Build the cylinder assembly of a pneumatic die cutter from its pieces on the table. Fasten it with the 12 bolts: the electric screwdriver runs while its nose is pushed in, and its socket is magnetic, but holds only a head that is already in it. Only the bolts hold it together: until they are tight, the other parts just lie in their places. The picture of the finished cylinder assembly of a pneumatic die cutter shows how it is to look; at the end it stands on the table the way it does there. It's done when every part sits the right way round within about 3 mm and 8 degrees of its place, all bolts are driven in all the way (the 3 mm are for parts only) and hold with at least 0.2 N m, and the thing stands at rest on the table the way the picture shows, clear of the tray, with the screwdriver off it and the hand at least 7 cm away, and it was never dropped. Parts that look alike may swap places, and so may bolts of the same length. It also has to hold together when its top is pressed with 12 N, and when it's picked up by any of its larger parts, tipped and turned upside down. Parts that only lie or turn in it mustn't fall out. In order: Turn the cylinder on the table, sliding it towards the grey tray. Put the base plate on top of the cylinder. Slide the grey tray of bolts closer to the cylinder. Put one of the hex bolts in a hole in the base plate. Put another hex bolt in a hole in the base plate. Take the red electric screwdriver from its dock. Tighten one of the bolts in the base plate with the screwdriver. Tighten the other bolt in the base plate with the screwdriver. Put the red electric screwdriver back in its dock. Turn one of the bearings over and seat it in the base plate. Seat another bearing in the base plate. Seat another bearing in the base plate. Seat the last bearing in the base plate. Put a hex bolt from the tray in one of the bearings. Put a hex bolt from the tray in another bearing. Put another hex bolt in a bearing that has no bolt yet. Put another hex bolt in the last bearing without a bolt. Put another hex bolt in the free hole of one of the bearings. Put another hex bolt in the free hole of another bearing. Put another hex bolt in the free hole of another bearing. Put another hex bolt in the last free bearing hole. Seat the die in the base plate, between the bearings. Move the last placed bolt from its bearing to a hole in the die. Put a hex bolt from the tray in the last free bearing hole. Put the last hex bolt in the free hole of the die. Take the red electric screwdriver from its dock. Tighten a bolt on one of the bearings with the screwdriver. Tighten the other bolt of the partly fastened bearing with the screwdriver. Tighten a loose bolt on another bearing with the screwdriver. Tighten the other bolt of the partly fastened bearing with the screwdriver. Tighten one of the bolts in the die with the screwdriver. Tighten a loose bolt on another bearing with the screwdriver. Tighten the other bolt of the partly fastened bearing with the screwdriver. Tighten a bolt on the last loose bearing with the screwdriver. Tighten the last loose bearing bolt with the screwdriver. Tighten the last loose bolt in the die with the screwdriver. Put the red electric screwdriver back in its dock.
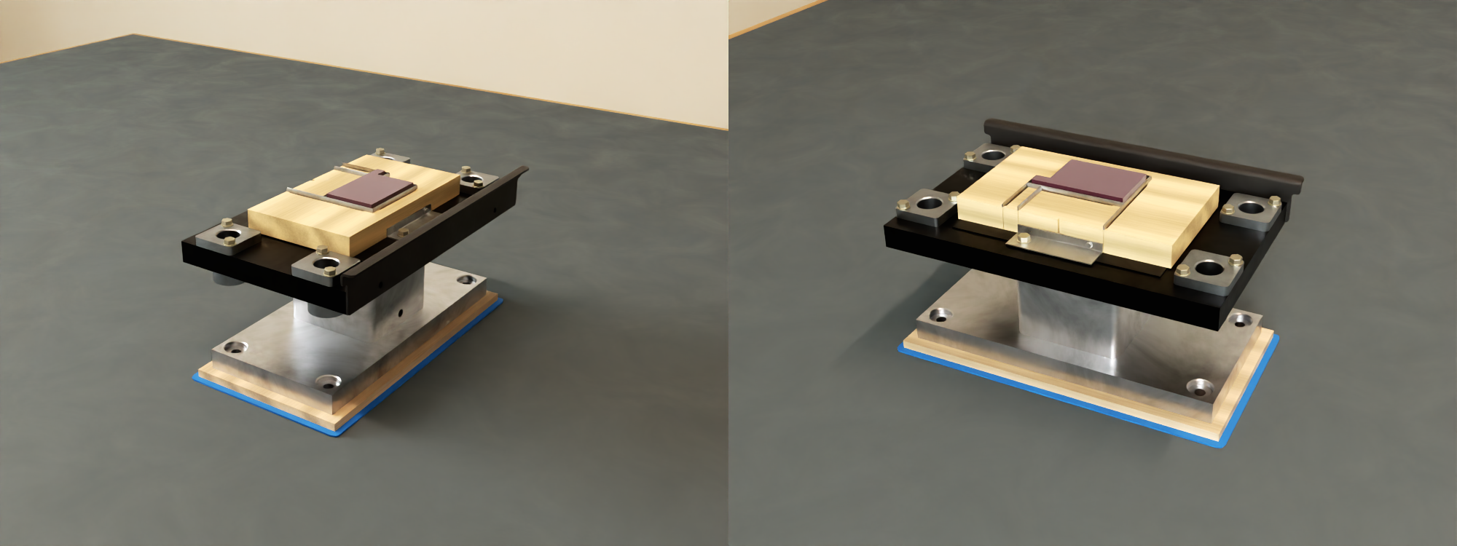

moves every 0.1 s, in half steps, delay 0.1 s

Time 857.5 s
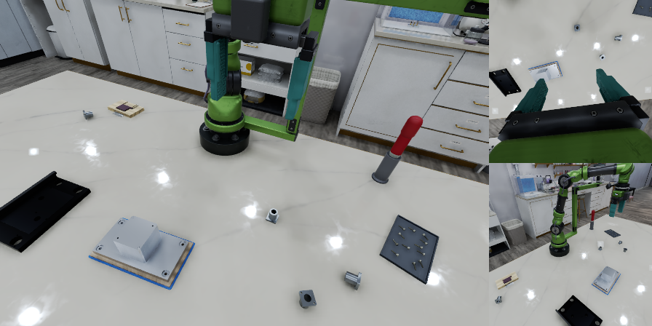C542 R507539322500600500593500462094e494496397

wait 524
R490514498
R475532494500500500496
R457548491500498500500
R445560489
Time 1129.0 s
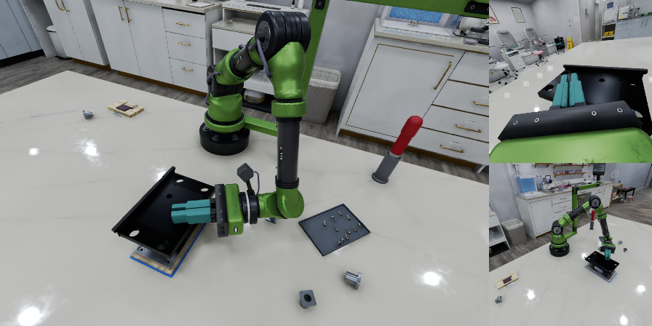C542 R472599319401503486486498599006e518527359

R500506500e495504493
hold
R500504500
R500504500
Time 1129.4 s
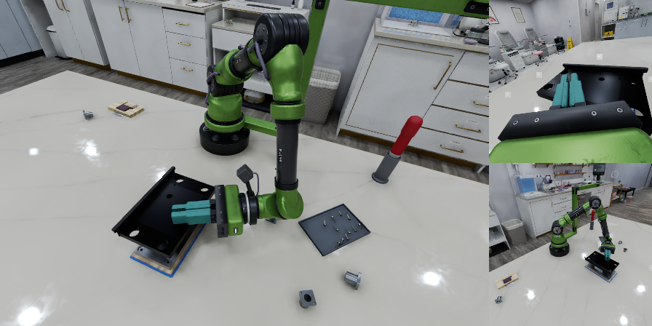C542 R472600319401503486486498599006e518528358

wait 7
R500500500500500500514
R500500500500500500506
hold
hold
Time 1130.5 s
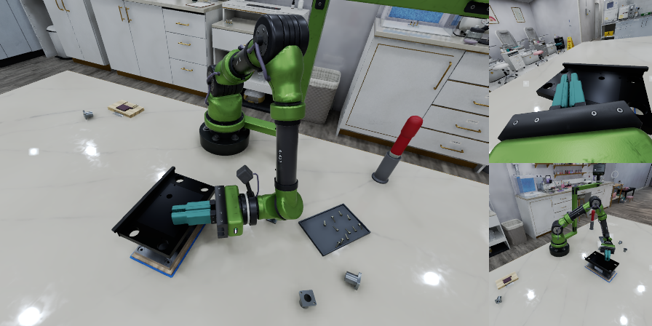C542 R472600319401503486486498599006e518528358

hold
hold
hold
hold
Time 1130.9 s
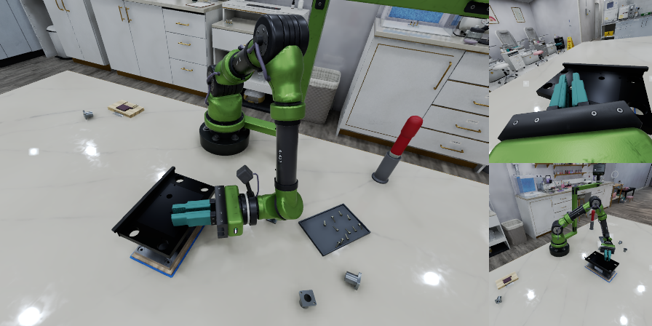C542 R472600319401503486486498599012e518528358

hold
hold
hold
hold
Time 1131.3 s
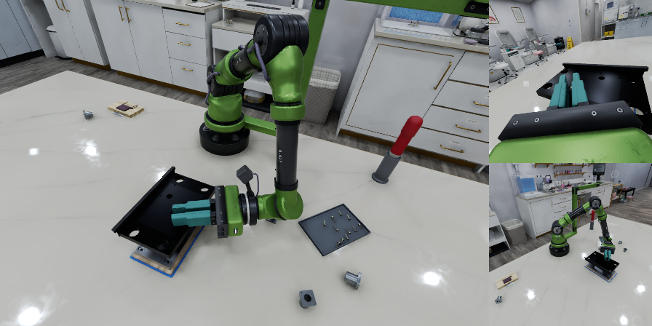C542 R472600319401503486486498599012e518528358

hold
hold
hold
hold
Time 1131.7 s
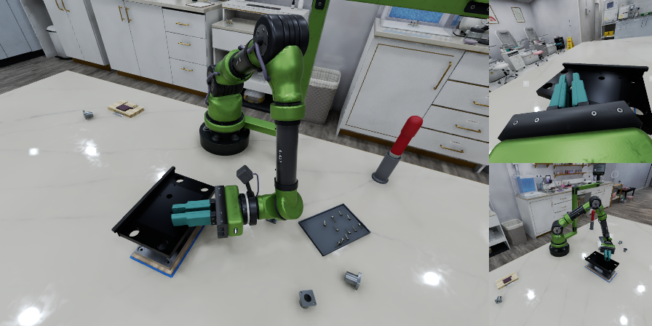C542 R472600319401503486486498599012e518528358

hold
hold
hold
hold
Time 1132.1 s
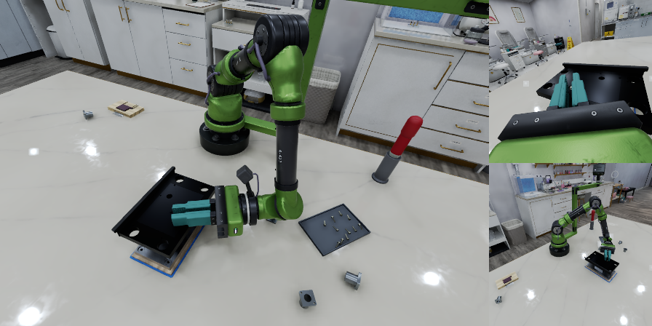C542 R472600319401503486486498599012e518528358

hold
hold
hold
hold
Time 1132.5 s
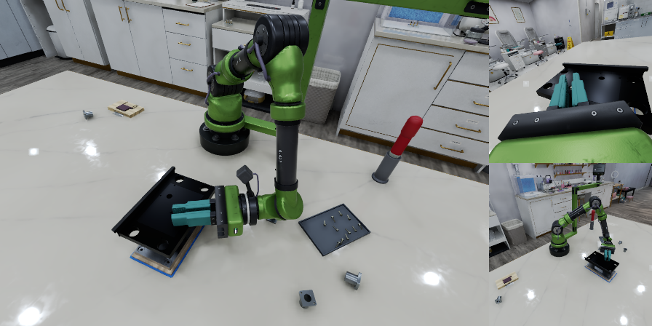C542 R472600319401503486486498599012e518528358

hold
hold
hold
hold
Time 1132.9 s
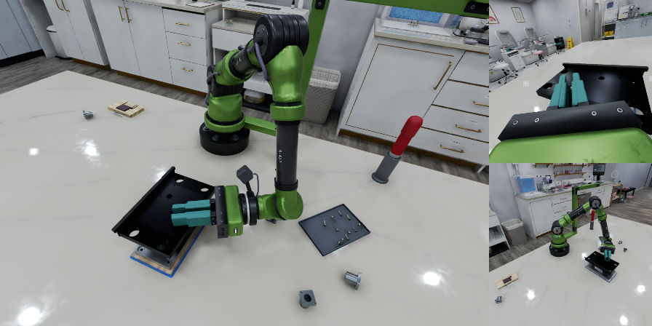C542 R472600319401503486486498599012e518528358

hold
hold
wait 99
R500498500
R508484501
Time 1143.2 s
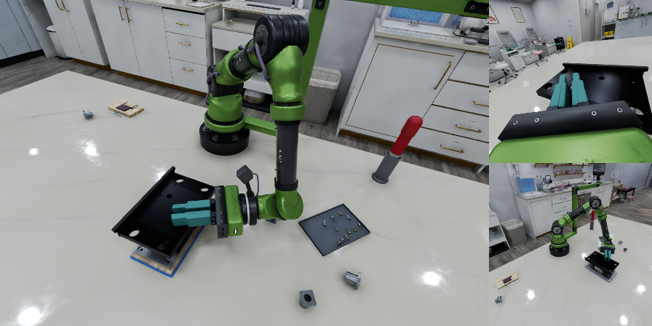C542 R472600319401503486486498599012e518528358

R520464503
R536466504505494495500
R552480505513488486500
R558498504518486481500
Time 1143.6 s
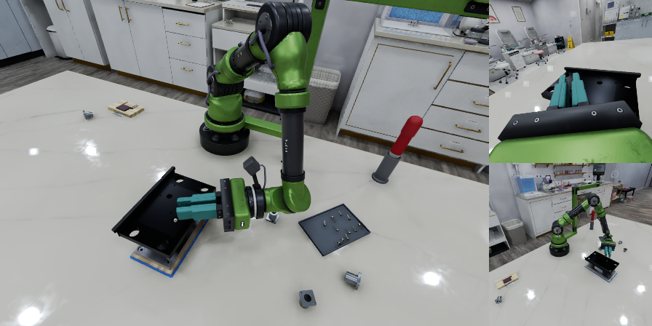C542 R475595319401504485485498599012e519523362

R559510500520484477506
R555516501522482477500
R550516503522482477500
R550518503520482475500
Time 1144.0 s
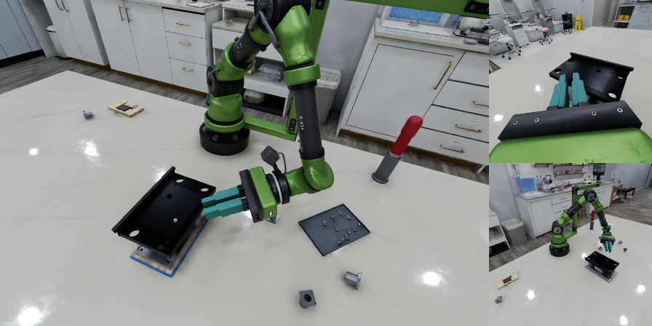C542 R489596320406524474470486595012e517517368

R552518505520482475500
R552518507520482477500
R554516505522482477500
R552516505522482475500e476484508
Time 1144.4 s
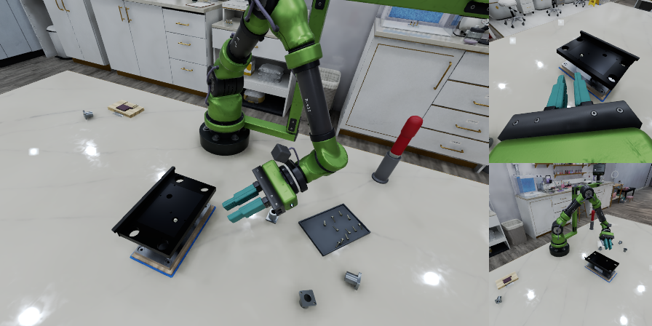C542 R500600321416544467455478586018e514512372

R552516507520482475500
R551516509520482477500
R552516507520482477500
R554516505520482475500
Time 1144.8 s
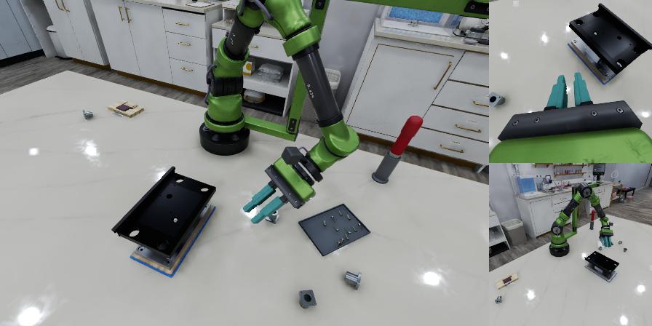C542 R512604322431563466439474575018e510509374

R554516507522482475500
R553516509522482475500
R553514511520482477500
R553514511520482477500
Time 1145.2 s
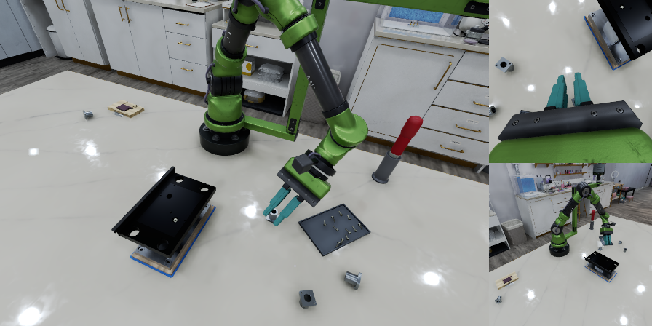C542 R523607324448580469425476562018e506508374

R555514511522482475500
R557514512522482475500
R557514510520482477500
R557514510520482477500
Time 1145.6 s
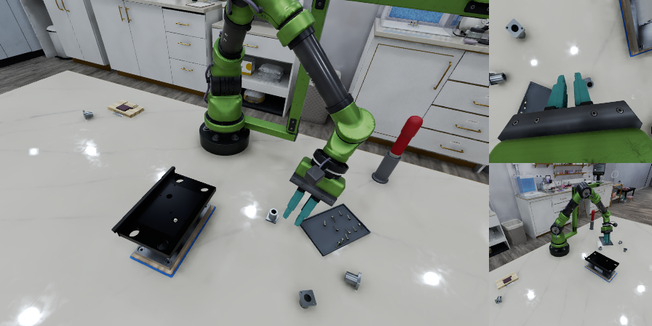C542 R534610326465591476415480549018e503508372

R557512510522482475500
R555512511522482475500
R555512511520484477500
R549518508518486479500
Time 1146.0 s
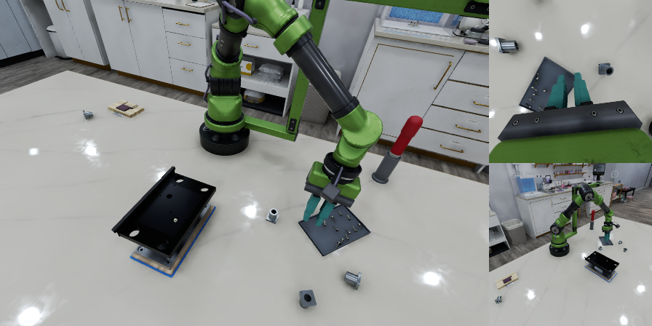C542 R548613329487599490406491532018e500512367

R537526506515488482500
R520528503508492489500
R508524499
R502516498
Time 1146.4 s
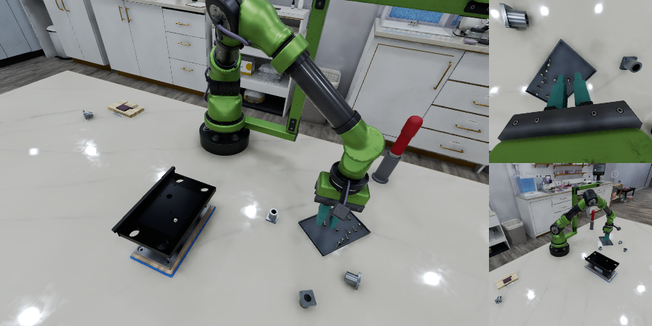C542 R556617330499600500403499524018e499518361

R502508500500500500500
R500506500
R500504500
hold
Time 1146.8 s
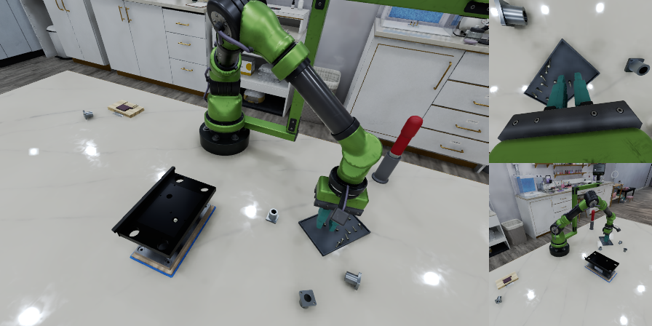C542 R556620330500600500403500523018e499519360

hold
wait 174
R502504500500500500493
R504514499
R507518497
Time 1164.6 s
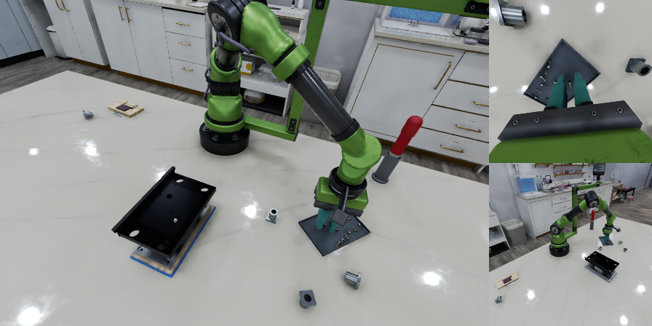C542 R557621330500600500403500523018e499519359

R505514497
R502510498500500500504
R502508500e497508491
hold
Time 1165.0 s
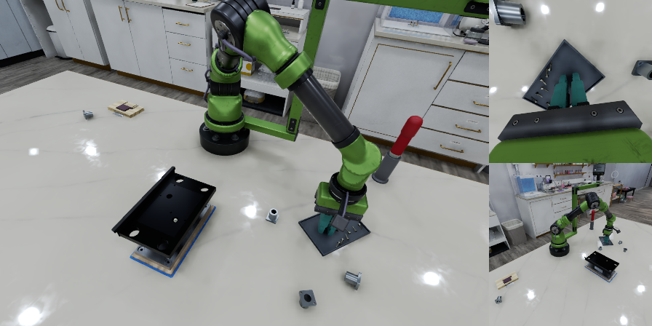C542 R558624330500600500403500523011e501521358

R500502500
hold
R500502502500500500489
hold
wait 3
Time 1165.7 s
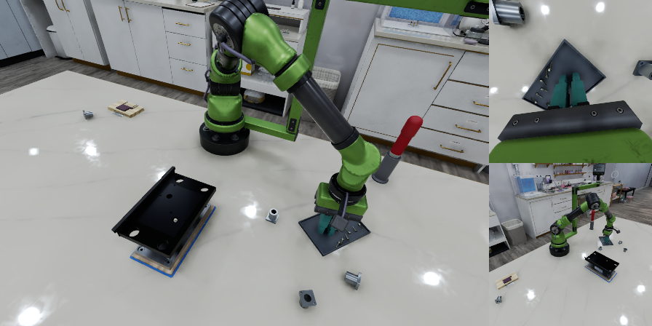C542 R558625330500600500403500523006e500522357

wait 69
R498500500
R498482500
R496458499500500502500
R485444495494508509500
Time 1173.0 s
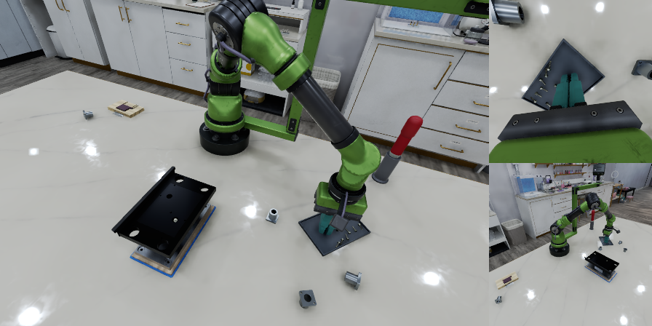C542 R557623330500600500403500523006e500521358

R467446490491518517500
R453456488488524522500
R448466485488526524500
R444470484487524526500
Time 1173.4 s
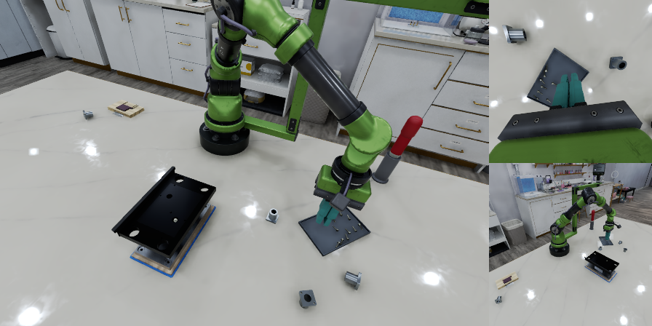C542 R551612328489599495406491534006e500514365

R444470484487524526500
R444472486485526526500
R444476484485526526500
R444480486487524526500
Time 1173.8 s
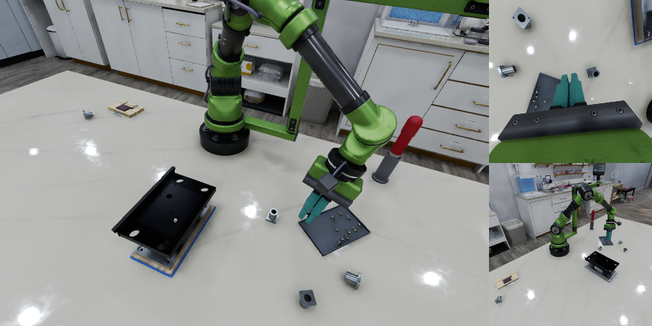C542 R539606325469594489418479553006e503510370

R443480488487524526500
R441478490485526526500
R438476493485526526500
R438480495488524524500
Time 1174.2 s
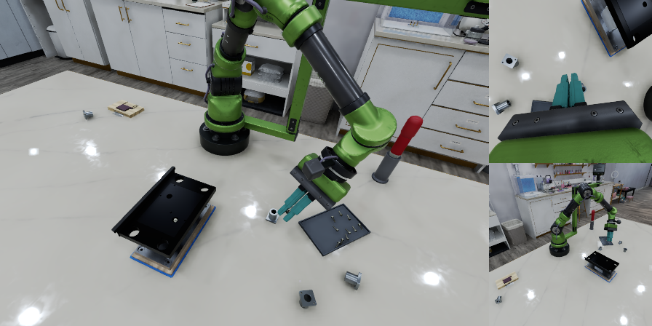C542 R526601322449585488435471570006e506510372

R436484497488524524500
R438486497487526526500
R439486500485526526500
R439486502485526526500
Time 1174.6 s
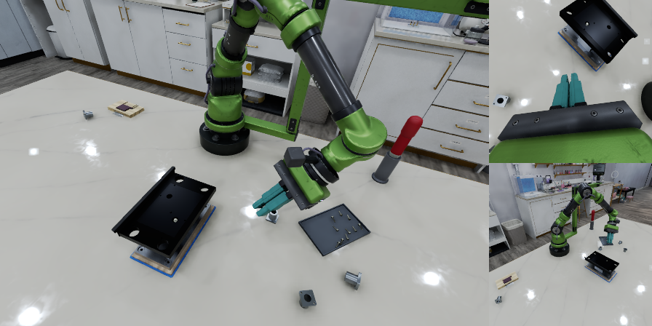C542 R512597322432573491455468583006e507510372

R440488504487524526500
R438490506488524524500
R437490510488526524500
R439488512487526526500
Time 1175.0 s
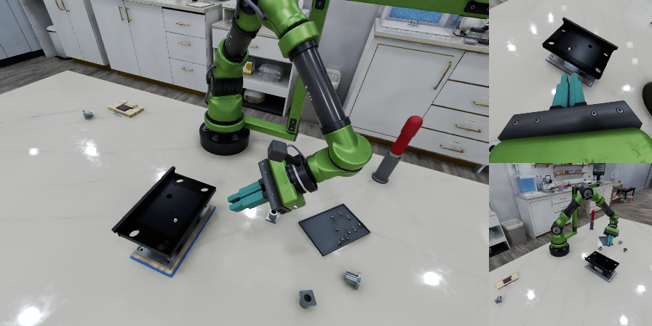C542 R499594322419558499478471593006e509511370

R441488512487524526500
R440490516486524524500e494512485
R440492518486526524500
R440494520487526526500
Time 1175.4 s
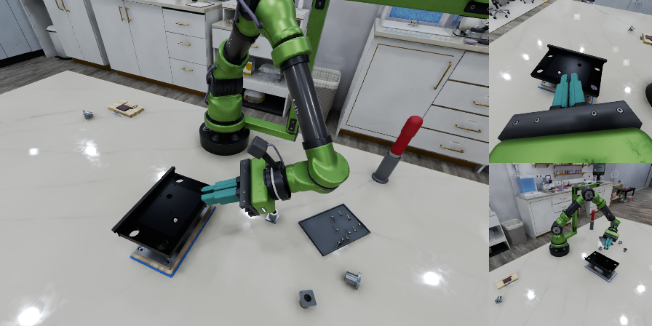C542 R487592325411544509498477597006e509514368

R441496522487526526500
R443498523488524524500
R445502525488524524500
R456516523488522522500
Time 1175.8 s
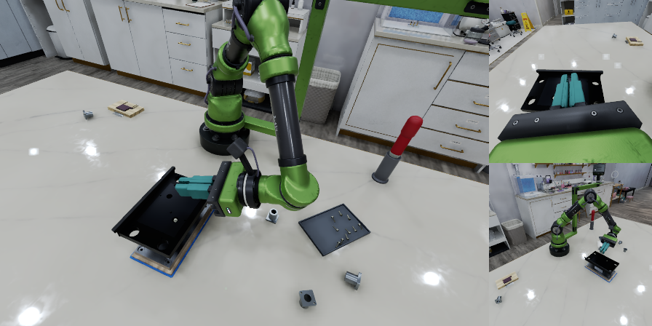C542 R473591330407526525523491597006e508517364

R466528519489518518500
R480530511494512511500
R493530505
R500522502
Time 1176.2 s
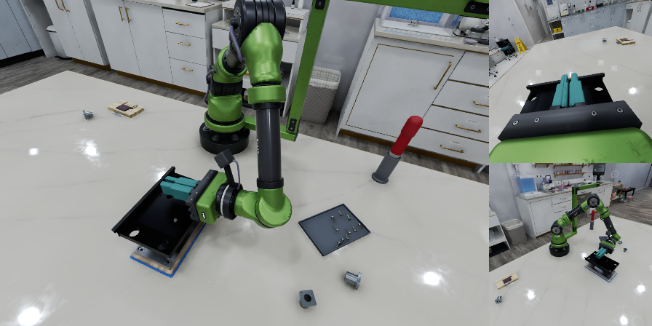C542 R465596334408515536537502593006e508523358

R500512500
R500506498
hold
R502502500
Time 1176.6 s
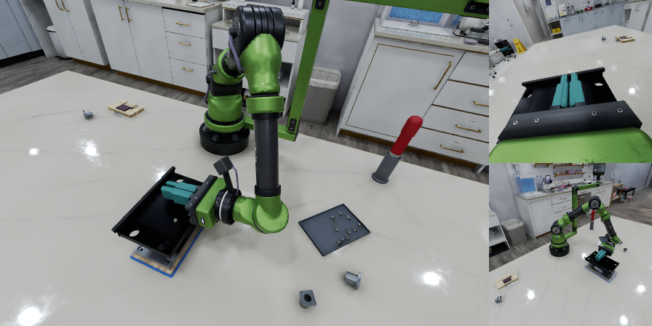C542 R465599334408515536537502593006e508526356

hold
R500500500
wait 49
R500502500
R500504502
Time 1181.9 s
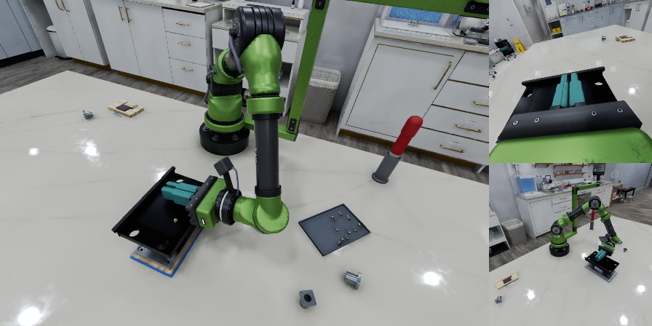C542 R465599334408515536537502593006e508526356

R498502502
hold
R500502500
R500504500
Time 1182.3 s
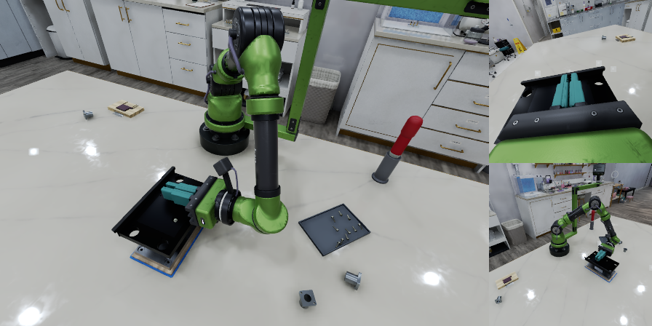C542 R465599334408515536537502593006e508526356

R500504500
R500504500
hold
hold
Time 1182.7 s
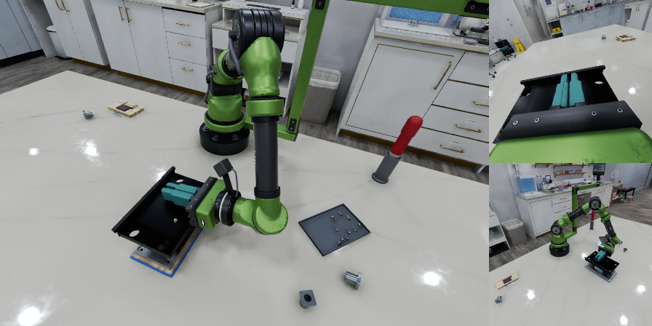C542 R465600334408515536537502593006e508526355

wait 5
R500500500500500500515
R500500500500500500506
hold
hold
hold
hold
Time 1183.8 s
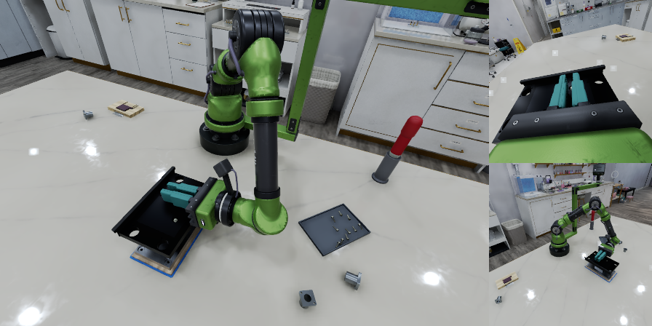C542 R465600334408515536537502593012e508527355

hold
hold
hold
hold
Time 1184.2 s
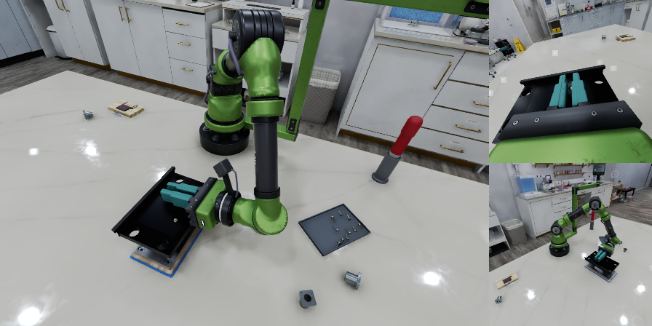C542 R465600334408515536537502593012e508527355

hold
hold
hold
hold
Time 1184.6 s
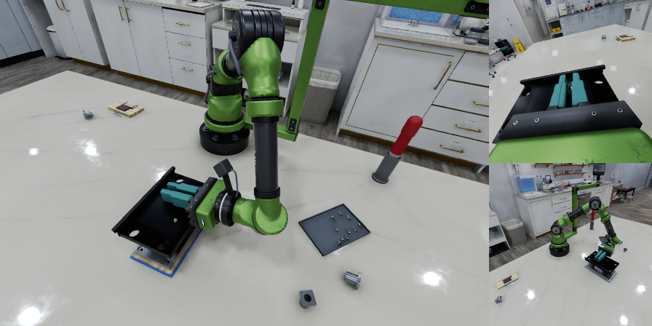C542 R465600334408515536537502593012e508527355

hold
hold
hold
hold
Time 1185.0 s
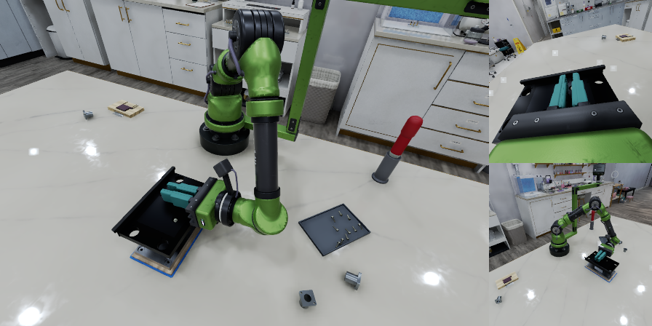C542 R465600334408515536537502593012e508527355

hold
hold
hold
hold
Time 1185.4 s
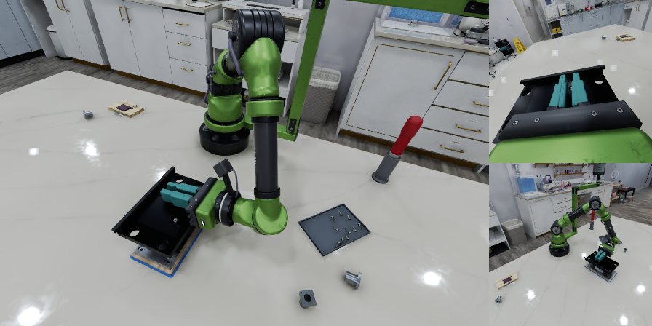C542 R465600334408515536537502593012e508527355

hold
hold
hold
hold
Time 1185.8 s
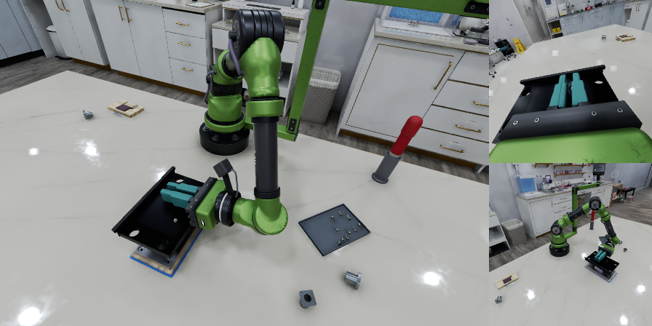C542 R465600334408515536537502593012e508527355

hold
hold
hold
hold
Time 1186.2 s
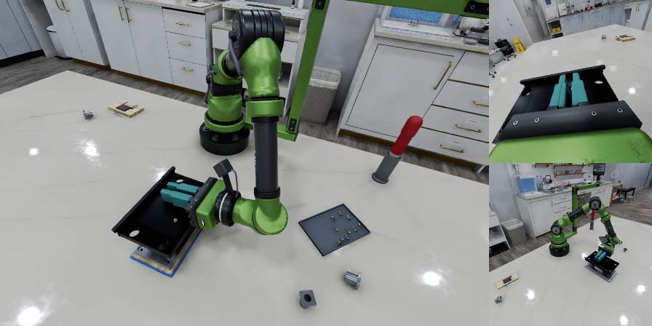C542 R465600334408515536537502593012e508527355

hold
hold
hold
hold
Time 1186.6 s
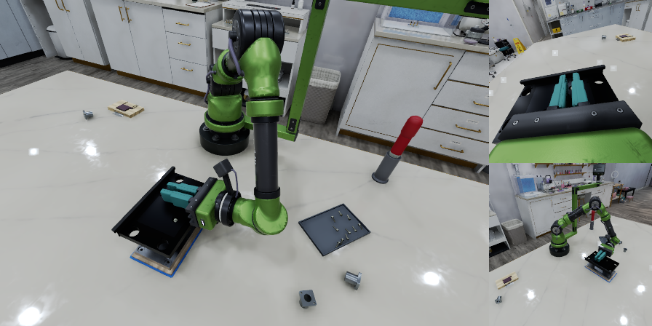C542 R465600334408515536537502593012e508527355

hold
hold
hold
hold
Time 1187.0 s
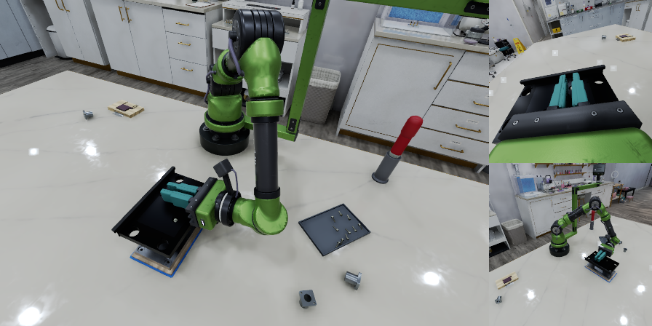C542 R465600334408515536537502593012e508527355

hold
hold
hold
hold
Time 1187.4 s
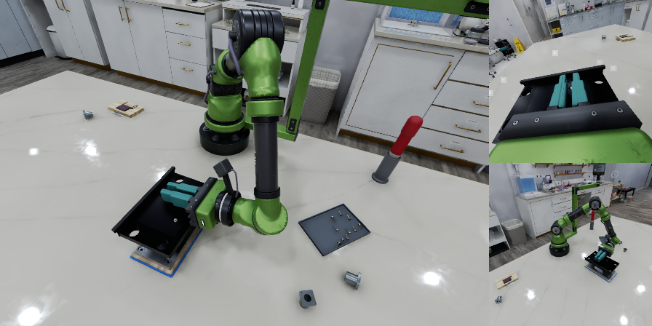C542 R465600334408515536537502593012e508527355

hold
hold
hold
hold
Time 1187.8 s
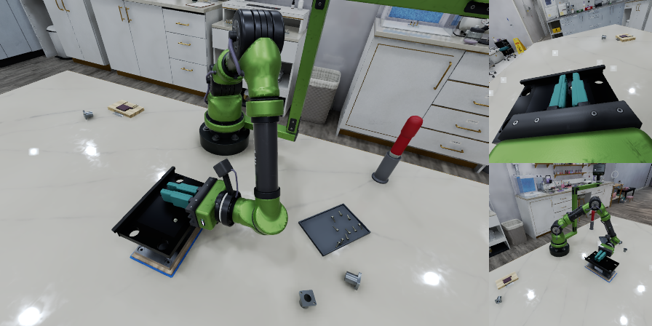C542 R465600334408515536537502593012e508527355

hold
hold
hold
hold
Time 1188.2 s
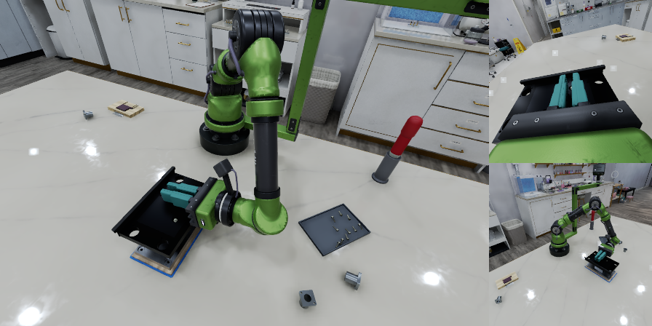C542 R465600334408515536537502593012e508527355

hold
hold
hold
hold
